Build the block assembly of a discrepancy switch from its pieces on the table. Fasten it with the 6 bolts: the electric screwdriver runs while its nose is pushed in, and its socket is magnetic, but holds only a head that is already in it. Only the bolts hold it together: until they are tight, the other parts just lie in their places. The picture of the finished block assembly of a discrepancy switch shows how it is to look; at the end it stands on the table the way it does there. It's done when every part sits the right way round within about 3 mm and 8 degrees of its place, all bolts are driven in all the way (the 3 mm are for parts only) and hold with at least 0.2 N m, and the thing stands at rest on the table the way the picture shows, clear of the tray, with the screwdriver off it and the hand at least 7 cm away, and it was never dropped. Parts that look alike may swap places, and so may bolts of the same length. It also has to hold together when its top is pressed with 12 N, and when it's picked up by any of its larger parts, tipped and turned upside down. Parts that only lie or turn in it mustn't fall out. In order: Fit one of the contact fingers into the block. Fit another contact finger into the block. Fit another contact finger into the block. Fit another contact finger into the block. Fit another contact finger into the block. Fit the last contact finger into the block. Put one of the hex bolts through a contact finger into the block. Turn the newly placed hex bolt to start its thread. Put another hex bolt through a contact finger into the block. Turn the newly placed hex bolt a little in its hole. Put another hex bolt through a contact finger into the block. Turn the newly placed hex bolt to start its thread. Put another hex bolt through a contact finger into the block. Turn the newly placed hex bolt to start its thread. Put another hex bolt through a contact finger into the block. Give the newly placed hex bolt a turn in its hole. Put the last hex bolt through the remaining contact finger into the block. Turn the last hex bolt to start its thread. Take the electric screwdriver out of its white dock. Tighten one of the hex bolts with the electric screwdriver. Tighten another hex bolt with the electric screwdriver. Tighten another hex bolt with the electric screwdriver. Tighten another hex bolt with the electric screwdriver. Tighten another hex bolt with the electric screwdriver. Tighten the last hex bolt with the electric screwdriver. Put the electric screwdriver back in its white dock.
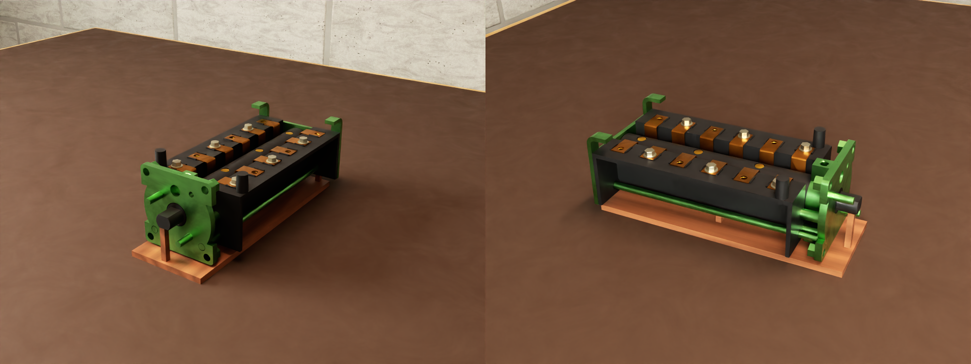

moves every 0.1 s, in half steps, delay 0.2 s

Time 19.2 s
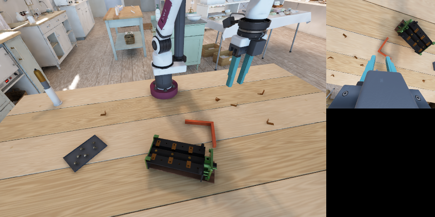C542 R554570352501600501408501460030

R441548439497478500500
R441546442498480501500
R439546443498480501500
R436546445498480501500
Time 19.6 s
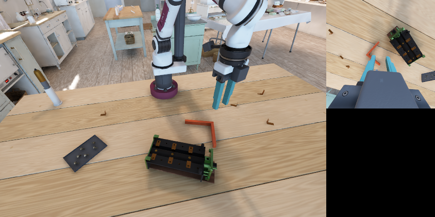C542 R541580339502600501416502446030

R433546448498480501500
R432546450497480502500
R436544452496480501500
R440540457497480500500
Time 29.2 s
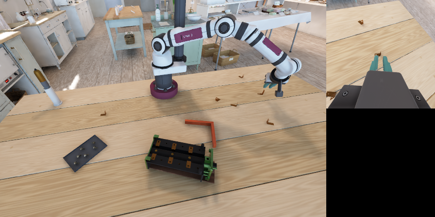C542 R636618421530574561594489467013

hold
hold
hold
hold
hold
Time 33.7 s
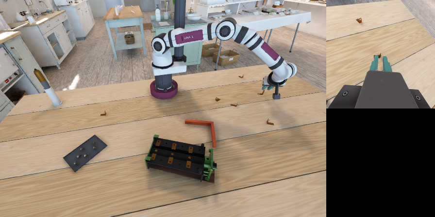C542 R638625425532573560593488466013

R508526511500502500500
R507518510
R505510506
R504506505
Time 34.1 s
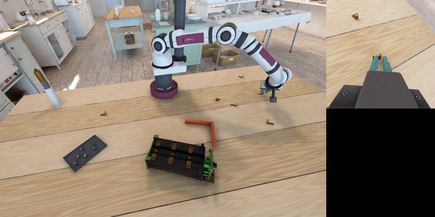C542 R639630427532573560593488465013

hold
hold
R500500500
R500500500500500500496
hold
R500500500500500500496
R500500500500500500504
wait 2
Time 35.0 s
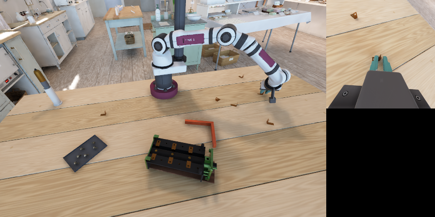C542 R640631427533573560593488464013

R500500500500500500504
R500500500500500500504
R500500500500500500504
R500500500500500500504
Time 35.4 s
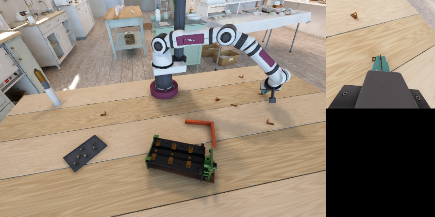C542 R640631427533573560593488464002

R503502500
R503502500499500498490
hold
hold
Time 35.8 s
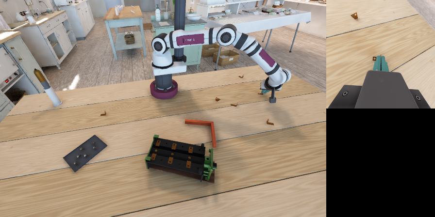C542 R640631427532573560593488465000

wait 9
R503502500
R503492500
R503480500500502500500
R498464497496504505500
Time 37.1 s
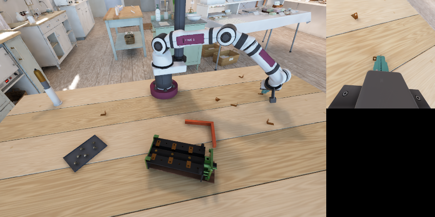C542 R640630427532573560593488465000

R488456487491508511500
R470456465482516520500
R451460446476524528500
R439470436469526532500
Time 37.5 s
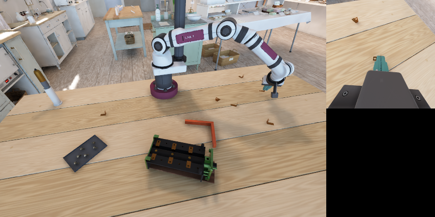C542 R638622425531578555592492461000

R431480432466524535500
R428488434464522536500
R428492438463520537500
R431496442464518539500
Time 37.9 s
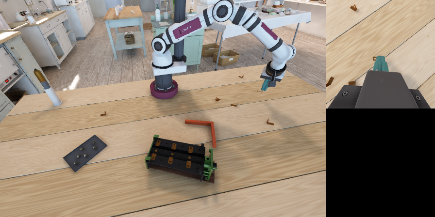C542 R624616411519594530583501444000

R432498443467518539500
R431500446467518539500
R428502448466518542500
R428506451466520542500
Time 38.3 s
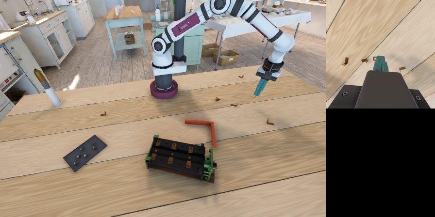C542 R608615399495600504573507432000

R428510451468522541500
R424512453470522541500
R420518454469522542500
R420528457469526542500
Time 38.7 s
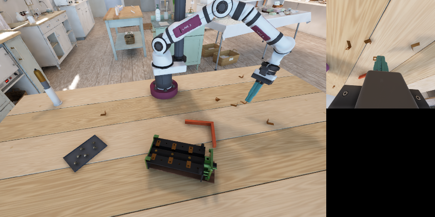C542 R593616389465592485559509420000

R426536462469528539500
R444542474473522532500
R465544486481516521500
R484538492488508511500
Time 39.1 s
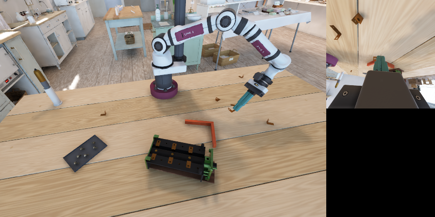C542 R577623380437574476540505409000

R495532496
R500522500
R500514500
R500506500
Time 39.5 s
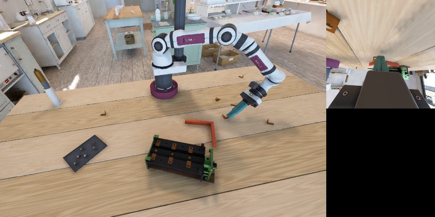C542 R574630379430567475535501406000

R500502500
hold
hold
R500500500500500500514
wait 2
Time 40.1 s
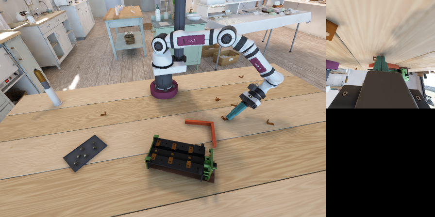C542 R574632379430567475536501407000

hold
hold
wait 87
R500496500
R500492500
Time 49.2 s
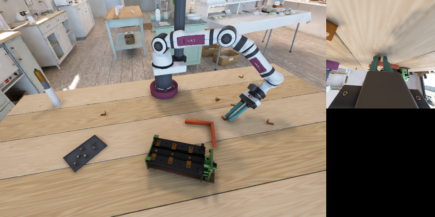C542 R574632379430567475536501407014

R500484500
R501476502500500500523
R500474500503500493500
R497474500505500486500
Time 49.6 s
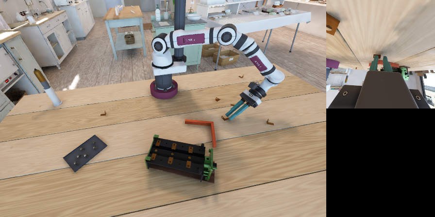C542 R574628379431567474536501407014

R493476500511502477500
R490480500517502465500
R487484499520502459500
R487486499520502456500
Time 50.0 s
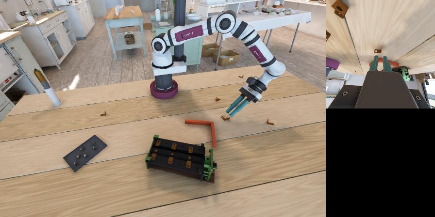C542 R572623379444581481536502407014

R486486498518502457500
R486486498518502457500
R487488499520500456500
R487490499518500457500
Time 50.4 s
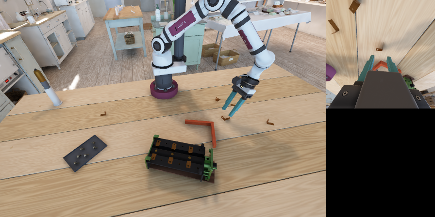C542 R569621379474596494535503407037

R487490499517500455500
R487490499517500455500
R487490499516502457500
R486492501514502455500
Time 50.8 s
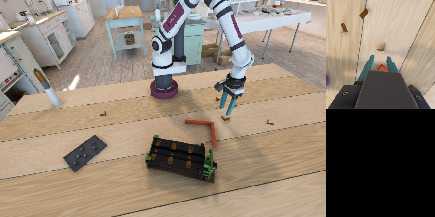C542 R566619379508599507537503407037

R487496499513500456500
R490500500512500459500
R497508500511500470500
R506518501505500484500
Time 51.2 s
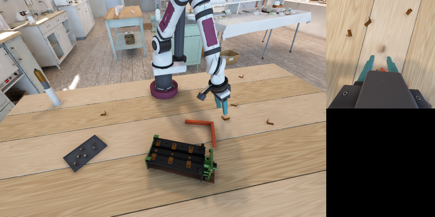C542 R563618379540590516536500407037

R504518502501500492500
R501508502
hold
hold
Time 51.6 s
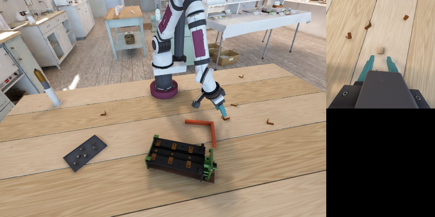C542 R564621379548586518536499407037

hold
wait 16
R503508500
R508524504
R511536505500502500500
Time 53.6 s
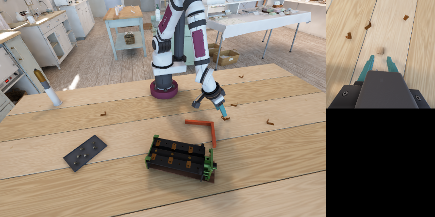C542 R564622379547586518536500407037

R510540503
R507536503
R507528503
R507520503
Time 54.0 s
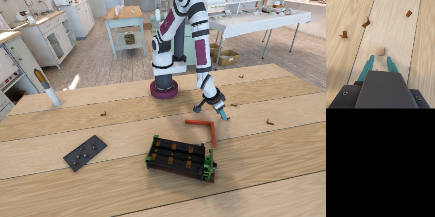C542 R567630380548586518536500407037

R507512503
R504506502
R503504500
hold
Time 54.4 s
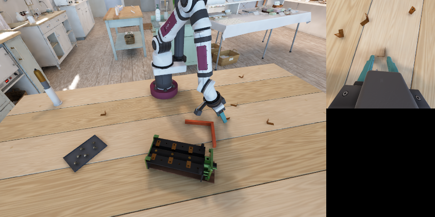C542 R568633380548586518536500407037

hold
R500500500500500500494
hold
hold
R499500498500500500494
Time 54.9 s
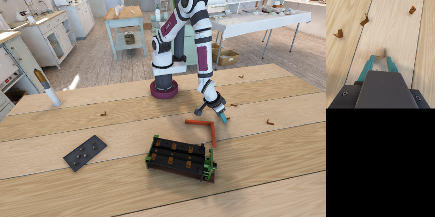C542 R568634380548586518536500407036

hold
R500500500500500500494
hold
hold
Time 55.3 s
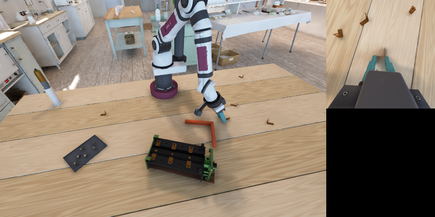C542 R568634380548586518536500407024

hold
R500500500500500500494
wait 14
R500492500
R500480500
R500466500504506502500
R499454498508512501500
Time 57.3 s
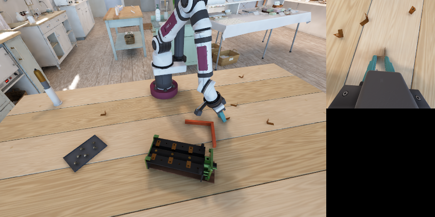C542 R568632380548586518535499407023

R495446489518528502500
R489444478528548502500
R484448467534558500500
R478452459537560500500
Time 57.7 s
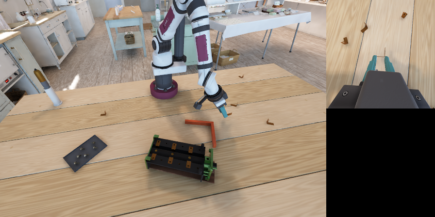C542 R567622378549585518519509402023

R473458453537560500500
R473462448537560500500
R470466448537560500500
R466468446537560500500
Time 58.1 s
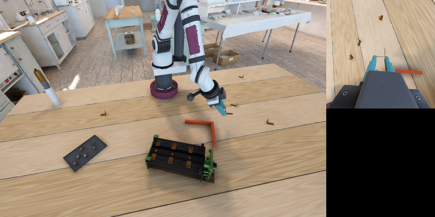C542 R563611369557580516475536410023

R463472445538560497500
R463474445538558497500
R461476447538558497500
R459478446538558495500
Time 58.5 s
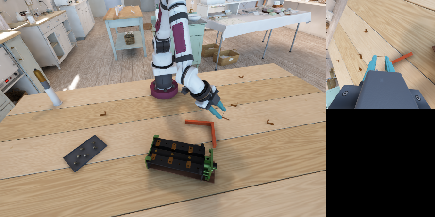C542 R555604358565575511441559444023

R456482446540558494500
R456484446540556494500
R455484448541556492500
R454486450543556491500
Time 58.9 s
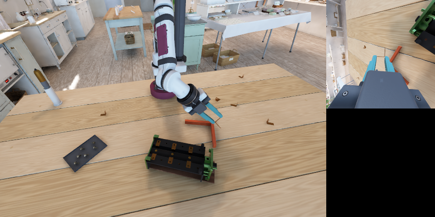C542 R546598345571570504430571494023

R451490449542554490500
R449494450543554488500
R449496450543554488500
R449498453542552487500
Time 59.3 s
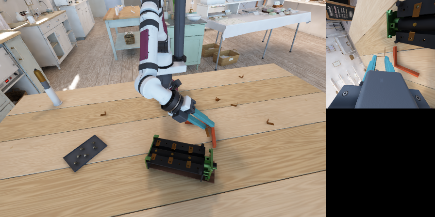C542 R535595333576565496444569545023

R451502456545550484500
R451506459547550483500
R452512461546550482500
R454518464546548482500
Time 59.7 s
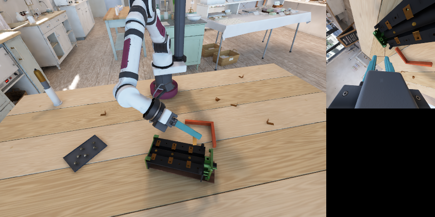C542 R524595323580559488476550583023

R461526469546544482500
R468532476544540483500
R482536486534530485500
R493536493523518491500
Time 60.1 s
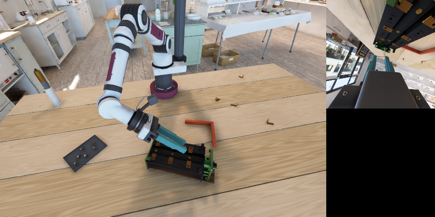C542 R514600315582553480512518598023

R498524497512508496500
R500510500
hold
hold
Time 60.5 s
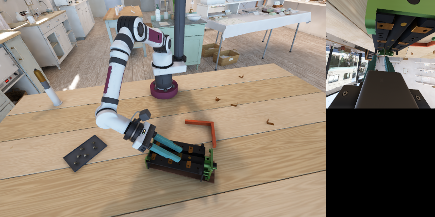C542 R512606313583551478525501597023

R500500500
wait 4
R500504500
R502514499
R502522499
